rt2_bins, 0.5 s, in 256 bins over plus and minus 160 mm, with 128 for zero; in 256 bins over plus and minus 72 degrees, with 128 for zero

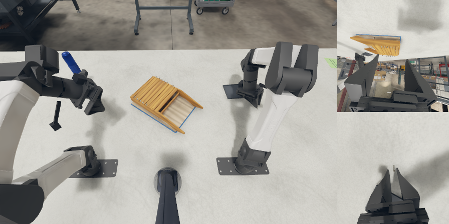R 346 -447 783, -24 -28 -93, -68 73 -5, 20. L 247 256 940, 45 -48 -75, 75 66 3, 70. Camera -90 -1 1392, 55 -1 -84, -2 -100 0

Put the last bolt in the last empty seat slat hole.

0 126 128 121 128 131 128 188 128 128 128 128 128 128 17
